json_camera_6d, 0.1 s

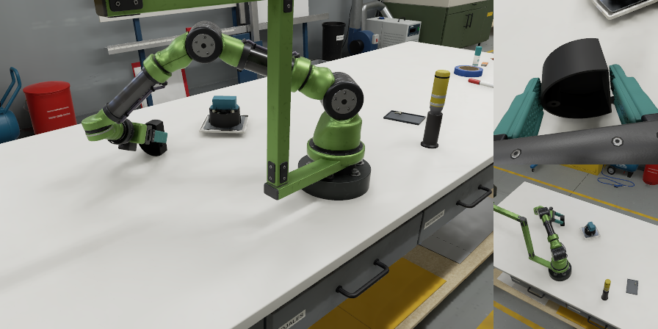R -262 -79 1192, 33 3 94, 93 15 -33, 71. Camera 1269, -2 -90 -44
{"arm": {"position": [-0.262, -0.079, 1.192], "rotation": [0.151, -0.988, -0.025, 0.932, 0.151, -0.330], "gripper": 0.071}}

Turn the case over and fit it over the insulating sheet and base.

{"arm": {"position": [-0.262, -0.079, 1.193], "rotation": [0.226, -0.951, 0.211, 0.932, 0.148, -0.332], "gripper": 0.071}}
